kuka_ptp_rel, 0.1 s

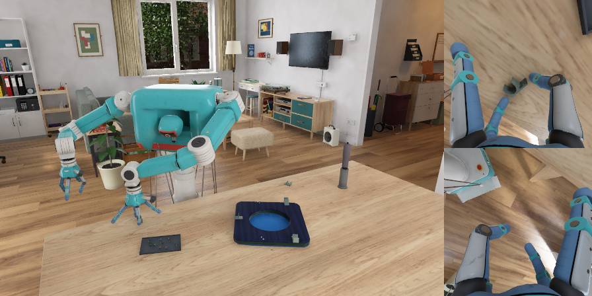R joints 25 60 -31 112 64 -95 106, 386 -366 100, 0 0 -100, 42 -91 0, 37, tips 0 -25 123, 96 0 109, 0 26 123, -94 0 111. L joints 67 5 -80 66 -113 77 115, 413 -41 23, -1 0 -100, 77 64 -1, 51, tips 0 33 123, 92 0 112, 0 -32 123, -96 0 108. Torso joints 481. Base. Camera 1389 609 703, -91 -26 -32, -27 96 -2

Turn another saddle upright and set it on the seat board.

R: GRIP(37.5)
L: PTP_REL {A1 0.06, A2 -0.17, A3 0.04, A4 -0.30, A5 0.05, A6 -0.02, A7 -0.13}
L: GRIP(51.6)
